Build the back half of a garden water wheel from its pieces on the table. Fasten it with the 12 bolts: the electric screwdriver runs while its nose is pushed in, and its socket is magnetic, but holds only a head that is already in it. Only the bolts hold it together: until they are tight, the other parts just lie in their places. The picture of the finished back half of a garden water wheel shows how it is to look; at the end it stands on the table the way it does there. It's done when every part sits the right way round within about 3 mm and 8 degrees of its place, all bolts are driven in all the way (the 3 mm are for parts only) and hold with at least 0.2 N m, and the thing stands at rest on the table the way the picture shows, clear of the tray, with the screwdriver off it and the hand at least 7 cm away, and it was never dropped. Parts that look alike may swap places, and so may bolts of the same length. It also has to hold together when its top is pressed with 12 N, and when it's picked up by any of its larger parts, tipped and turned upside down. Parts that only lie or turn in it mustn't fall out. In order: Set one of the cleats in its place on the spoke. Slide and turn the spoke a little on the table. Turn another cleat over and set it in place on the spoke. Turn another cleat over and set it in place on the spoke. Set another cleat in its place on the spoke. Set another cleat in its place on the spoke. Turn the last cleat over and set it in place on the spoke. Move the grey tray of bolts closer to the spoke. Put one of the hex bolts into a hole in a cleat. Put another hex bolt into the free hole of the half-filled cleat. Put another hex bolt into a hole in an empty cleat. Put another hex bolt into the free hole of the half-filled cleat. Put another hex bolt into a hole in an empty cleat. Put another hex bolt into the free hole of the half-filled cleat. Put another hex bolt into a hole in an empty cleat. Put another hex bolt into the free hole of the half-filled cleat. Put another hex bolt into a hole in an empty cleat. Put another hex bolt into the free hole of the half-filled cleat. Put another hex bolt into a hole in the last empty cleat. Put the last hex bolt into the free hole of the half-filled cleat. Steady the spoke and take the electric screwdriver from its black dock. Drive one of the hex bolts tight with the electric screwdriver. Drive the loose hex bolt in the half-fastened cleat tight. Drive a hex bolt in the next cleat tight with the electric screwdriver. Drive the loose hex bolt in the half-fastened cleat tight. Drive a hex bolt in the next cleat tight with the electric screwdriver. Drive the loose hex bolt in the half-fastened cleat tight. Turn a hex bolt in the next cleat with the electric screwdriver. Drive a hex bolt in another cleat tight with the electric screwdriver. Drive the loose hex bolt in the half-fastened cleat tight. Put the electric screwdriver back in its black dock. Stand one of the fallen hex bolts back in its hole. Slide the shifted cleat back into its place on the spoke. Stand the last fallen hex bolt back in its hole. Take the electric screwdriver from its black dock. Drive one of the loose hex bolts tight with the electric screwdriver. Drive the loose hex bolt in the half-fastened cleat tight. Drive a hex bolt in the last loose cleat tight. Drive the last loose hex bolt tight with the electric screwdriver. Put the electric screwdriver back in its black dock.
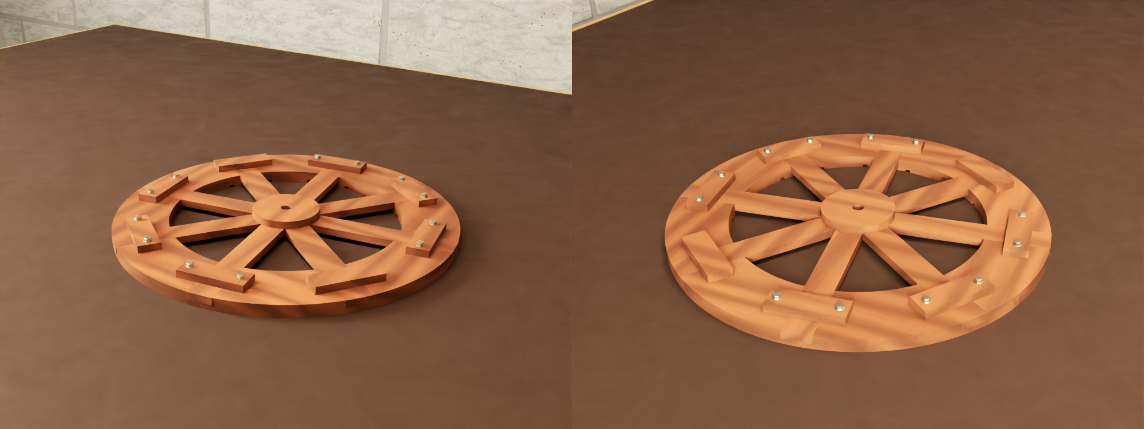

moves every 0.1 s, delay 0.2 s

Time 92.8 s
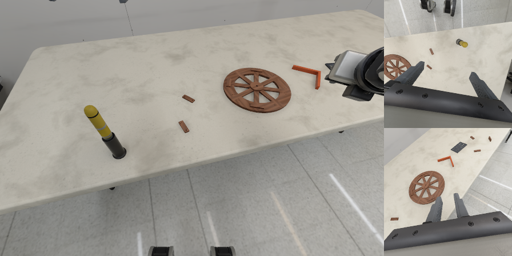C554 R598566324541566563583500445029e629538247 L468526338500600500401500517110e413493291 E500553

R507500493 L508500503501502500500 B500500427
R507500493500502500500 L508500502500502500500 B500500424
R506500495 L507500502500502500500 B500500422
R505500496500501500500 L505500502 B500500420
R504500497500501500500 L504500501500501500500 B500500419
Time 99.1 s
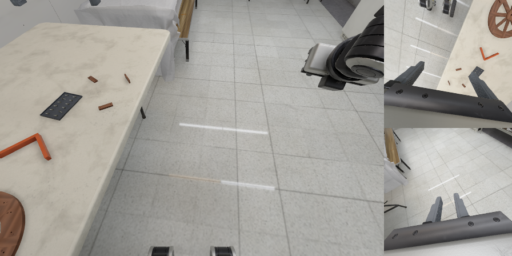C553 R572568345527567570593500464029e619546273 L441528330499600500400499494110e396497279 E500553

R487500508500497500500 L488500494500497500500 B512501546
R487500507500497500500 L489500494500497500500 B514501552
R488500507500497500500 L489500494500497500500 B516501557
R489500507500497500500 L491500495500497500500 B517501562
R490500505500497500500 L493500496500498500500 B518501566
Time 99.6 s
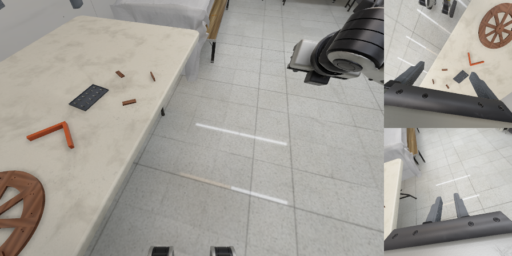C553 R561561353520567572596500473029e614541284 L433522326500600501401500485110e391492272 E500553

R491500504 L492500495500498500500 B518501570
R492500504500498500500 L493500495500498500500 B519501574
R492499504 L493500496500498500500 B521501577
R493499504501498500500 L494500497 B522502579
R494500503 L496500497499499500500 B522502581
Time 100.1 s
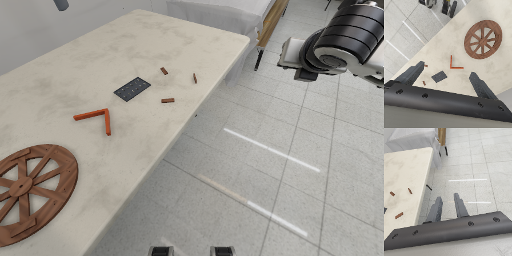C552 R555564356518567572597500476029e606545292 L427525325500600501402500482110e384496269 E500553

R495500502500499500500 L496500497 B522502582
R497500501 L497500498500499500500 B522502583
R498500501 L499500499 B522502582
R499500500 B521501581
R501499499 L501500500 B521501580
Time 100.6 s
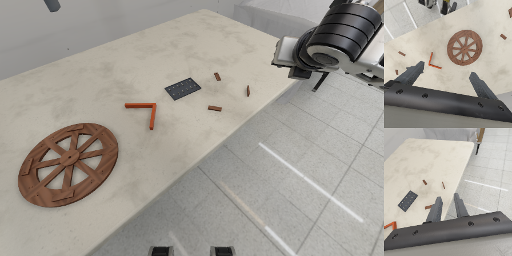C553 R546564361514567573598500481029e603546294 L421525322500600500403500476110e382497268 E500553

R502499498 L502500501 B521501578
R503500498 L502500502500501500500 B520502575
R504500498500501500500 L503500503 B519502572
R505500497500502500500 L504499502500501500500 B518501568
R507500496e505495496 L505500503500502500500 B517501564
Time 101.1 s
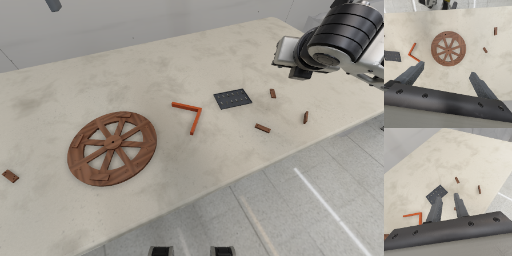C553 R555565353517567573597500477029e607547288 L428526321500600500402500481110e385498266 E500553

R509500496500502500500 L507500504500502500500e505495503 B516501559
R509499495500502500500 L507500504500502500500 B515500553
R510500494500502500500 L508499505500502500500 B513500548
R511501494500502500500 L510500505500503500500 B511501542
R510500494500503500500 L509500505500503500500 B509501535
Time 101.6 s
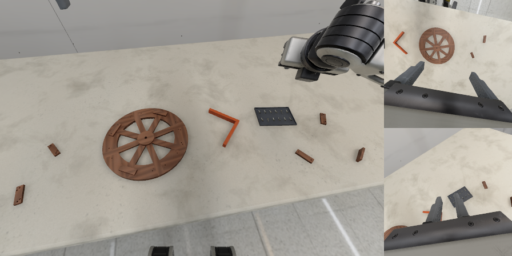C553 R561565353520567572596500473029e614544283 L432525325500600500401500484110e390495272 E500553

R511500493500503500500 L509500506500503500500 B507500528
R513500492500503500500 L512500506500503501500 B506500521
R514500492500503500500 L513500506500503501500 B504500514
R513500492500503500500 L512500506500503500500 B502500507
R513500492500503500500 L511500505500503500500
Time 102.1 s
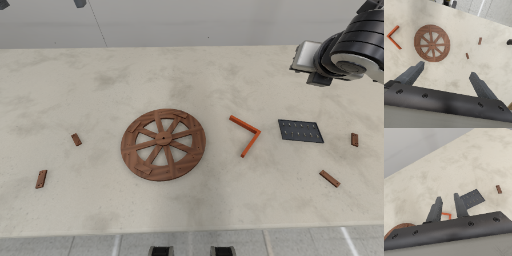C553 R574564348527567570593500464029e621541274 L444524333499600500400499495110e398493282 E500553

R511500493500503500500 L510499504
R507500495 L507500504501501500500
R503500498
R501500499 L500500500500501499500
hold
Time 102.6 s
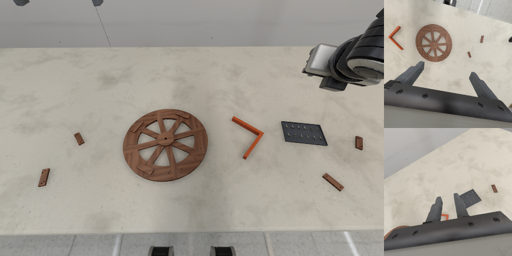C553 R580564343531566568591500459029e624540267 L449524335499600501400499500110e402492286 E500553

L500500501500500500500
hold
L500500500
hold
L500500500
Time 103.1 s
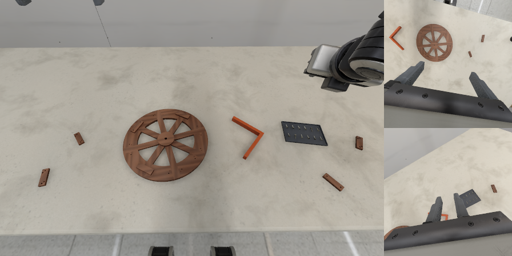C553 R581564343531567568591500459029e624540267 L450524335500600500400500500110e402492286 E500553

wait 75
L503502500500500499500
L507504499499499497500
L512507499497499495500
L517510498496498493500e502501503
L522512497496497491500
L527512495495496490500e502503503
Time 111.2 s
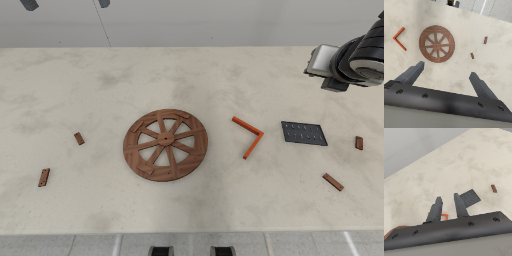C553 R581564343531567568591500459029e624540267 L454527335505600498400505499110e402493287 E500553

L531514493493495488500e503504504
L535515492491494486500e503505505
L539515491489491484500e503507507
L542513489486489483500e503508507
L545512488483487482500e504508508
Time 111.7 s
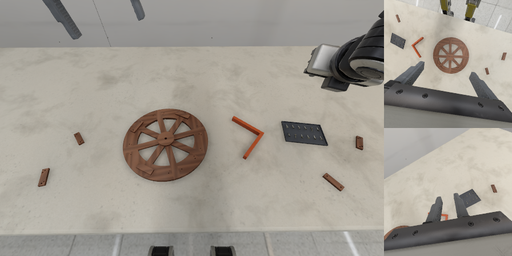C553 R581563343531567568591500459029e624540267 L470534331528595486404526487110e404496290 E500553

L547510489481484482500e504509508
L547507490478481482500e504511508
L547505493475478483500e504512508
L546504497471475484500e505513509
L543504503468472485500e505514509
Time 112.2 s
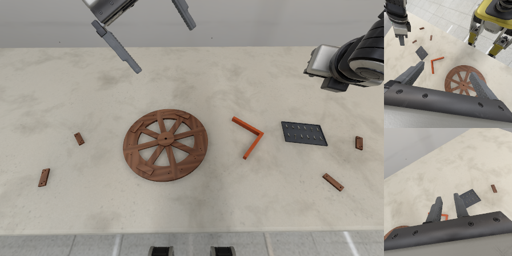C553 R581564343531567568591500459029e624540267 L496540325563571470427543447110e407501294 E500553

L538507509465469487500e505514508
L534512516461467490500
L528519522458465493500e506517509
L521528527456463495500e506515508
L514537531453461497500
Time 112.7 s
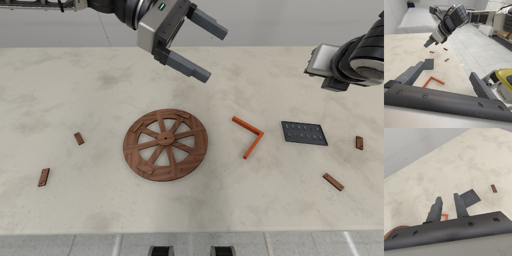C553 R581563343531567568591500459029e624540267 L517544330592535481480501402110e410509299 E500553

L507544533449460499500e508517508
L500548532446458500500
L494551529443457500500
L488553525442455499500
L485551519444455499500
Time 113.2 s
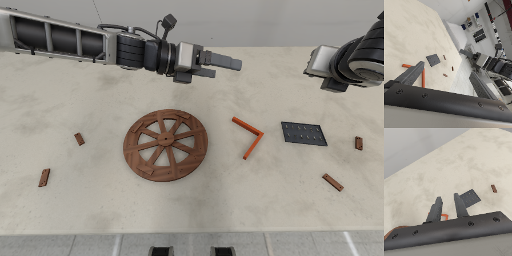C553 R581564343531566568591500459029e624540267 L522567346591535523542422454110e415518304 E500553

L482545511449456498500
L481537506455458497500e503516502
L480529505461459497500e502513501
L480521505467460497500
L480515504471461496500e500509500
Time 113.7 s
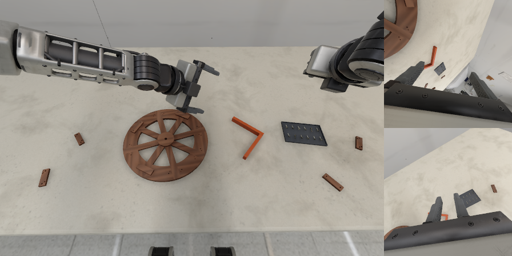C553 R581564343531567568591500459029e624541267 L512593354562568540519437576110e418526305 E500553

L479512502473462496500
L479510500475463496500
L479510498477463497500
L479508497479463498500e499509499
L480507494481465499500
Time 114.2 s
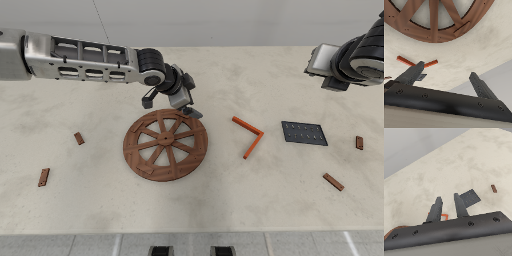C553 R581563343531567568591500459029e624540267 L502598355540583538459479589110e418529305 E500553

L481506492482466499500e499509499
L482505490483467500500
L483504490485469500500e499507499
L484503490487471501500
L484503489487473502500e500507499
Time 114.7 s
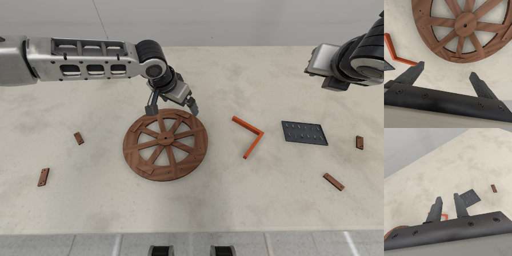C553 R577565337531567568591500459029e620541262 L487603346519595525409507541110e413535300 E500553

L487501489489476502500
L488501489490478502500e500506499
L489500490491480503500
L490500491493482503500
L492499492494485503500e500505499
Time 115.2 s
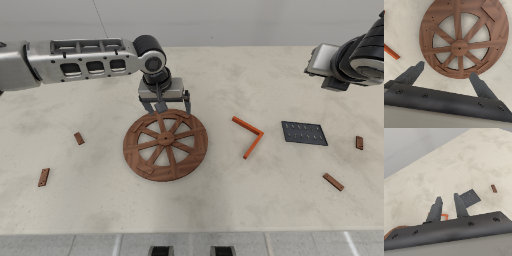C553 R581563343531566568591500459029e624540267 L483603345507599511400507498110e417537304 E500553

L492499492494487502500
L494500494496489502500
L496500496497492502500
L497499497497495502500
L498499498499497501500
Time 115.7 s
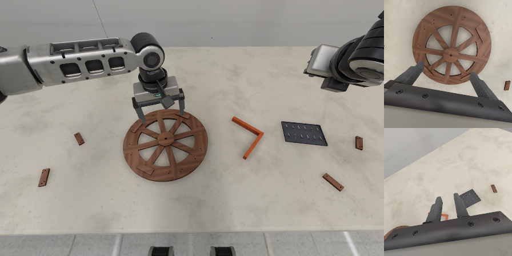C553 R581564343531566568591500459029e624540267 L479603341501600502404501472110e416539304 E500553

L499500499500499500500
hold
hold
hold
hold
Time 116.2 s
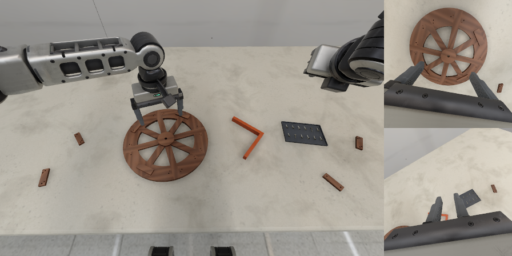C553 R581564343531567568591500459029e624540267 L478603341500600501405500468110e416539304 E500553

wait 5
L500501500500500500497
L500503500
L500508500500500500491
L500516500
L499524501500500500488
L500531501
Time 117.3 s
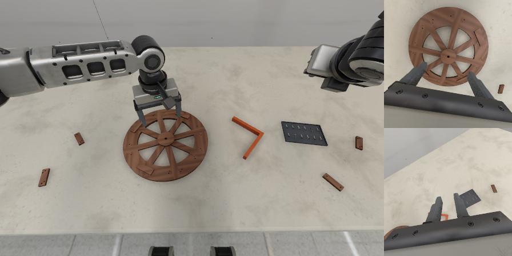C553 R581564343531567568591500459029e624540267 L478608341500600501405500468086e417541304 E500553

L501535500500500500493
L501531499
L501524499
L500515500
L499508501
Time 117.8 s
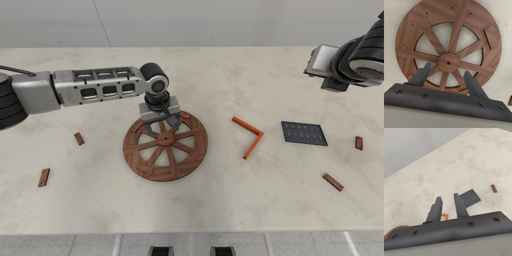C553 R581564343531567568591500459029e624540267 L478624340499600500405499468079e420549303 E500553

hold
L500501500500500500503
hold
hold
L500500500500500500496
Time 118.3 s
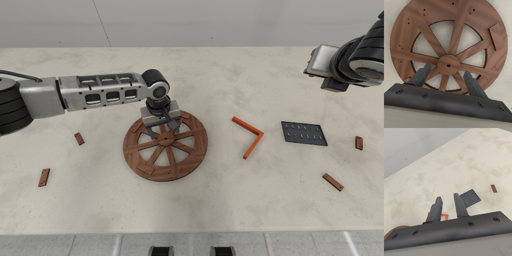C553 R581564343531567568591500459029e624540267 L478625341499600500405500468082e420550302 E500553

hold
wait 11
L499502499
L499505499
L499509499
L500512499
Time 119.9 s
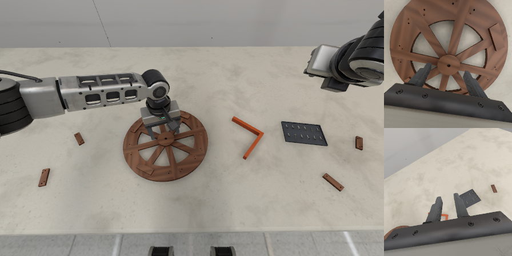C553 R581564343531567568591500459029e624540267 L478626341500600500405500468078e420550302 E500553

L500512499
L500511499
L500508499
L500504500
hold
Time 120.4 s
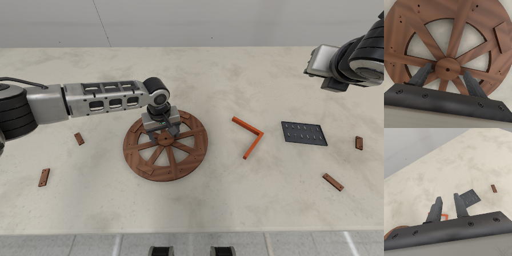C553 R581564343531567568591500459029e624540267 L478632340499600500405499468078e421553301 E500553

hold
L500500500500500500471
hold
hold
L500500500
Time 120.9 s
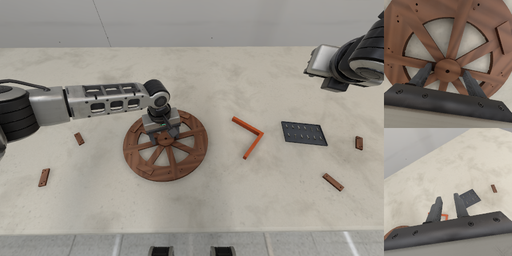C553 R581564343531567568591500459029e624540267 L478632340500600500405500468060e421554301 E500553

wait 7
L501500499
L501498499500501500500
L502496499500502500500
L504495498500504500500
L505494496500507500500
L506494495500511500500
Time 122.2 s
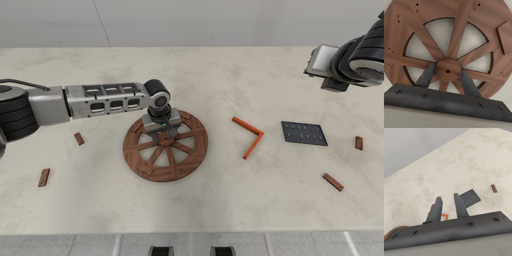C553 R581564343531567568591500459029e624540267 L479631339500600500404500473060e421553301 E500553

L507495494500514500500
L509497491500516500500
L510499490500517500500e503497503
L510499490500517500500
L510499490500517500500
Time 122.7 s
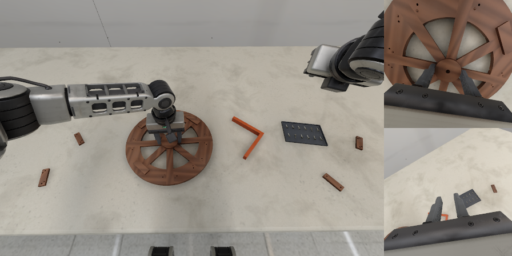C553 R581564342531567568591500459029e624540267 L484630335500600501400500502060e423552302 E500553

L510498490500517500500
L510499489500517500500
L510499490500517500500
L510499491500517500500
L509500493500515500500
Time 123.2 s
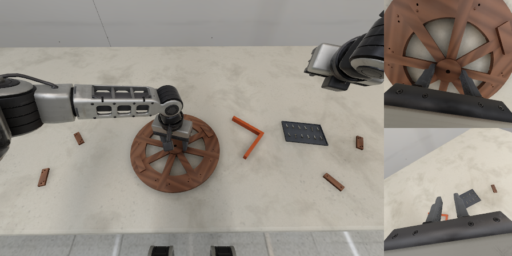C553 R577565337531567568591500459029e620541262 L486631324500600501407500536060e421553299 E500553

L508501494500512500500e506498502
L505503495500509500500
L503504497500505500500
L501503498499503500500
L500502499
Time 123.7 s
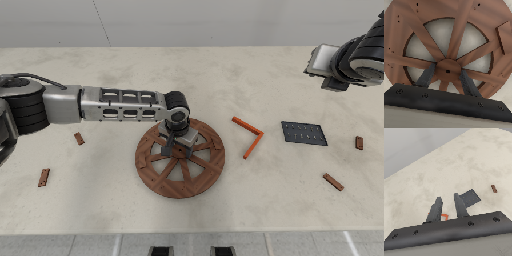C553 R581564343531566568591500459029e624540267 L492631326500600501414499551060e428552304 E500553

L500501499
hold
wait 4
L500500499500500500518
L500501499
hold
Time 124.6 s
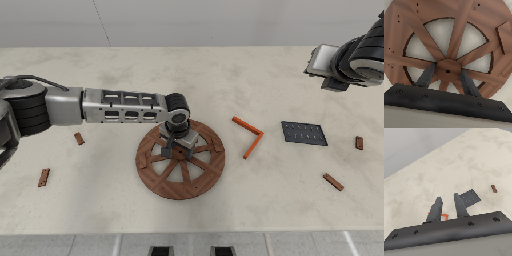C553 R581564343531567568591500459029e624540267 L492632326500600500415500553069e428552304 E500553

hold
hold
L500498500
L500495500
L500490500
L500484500
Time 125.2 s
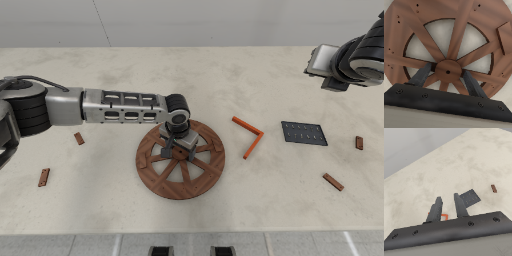C553 R581564343531567568591500459029e624540267 L492631326500600500415500552078e428552304 E500553

L501484500
L501489499
L500494499
hold
L500500500
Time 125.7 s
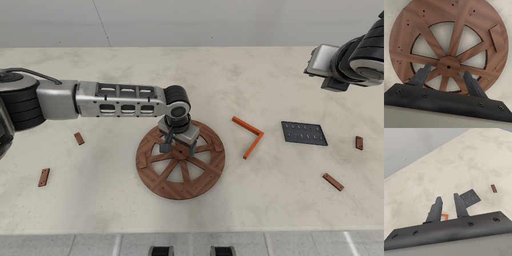C553 R581564343531567568591500459029e624540267 L492625326500600500415500553078e426549305 E500553

hold
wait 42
L500499500
L499498501
L494496502501500499500
L488494503502501497503
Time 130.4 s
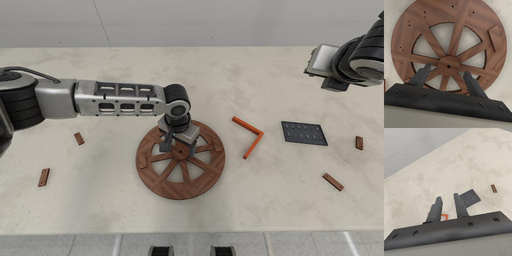C553 R581564343531567568591500459029e624540267 L492624326500600500415500552078e426549305 E500553

L479492504503502496500e473491493
L471492505505503495494
L462492506506504494500
L454493506506505493500
L452495508507505492500
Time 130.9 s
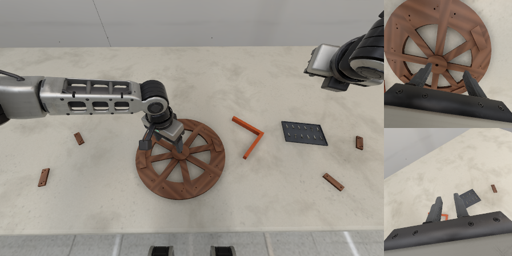C553 R581564343531567568591500459029e624540267 L479620328508599508417502556075e410545299 E500553

L454497510507504492497e458490466
L454496510507504492507
L453494509508505493500
L453496507508504493500
L455500506508504493500
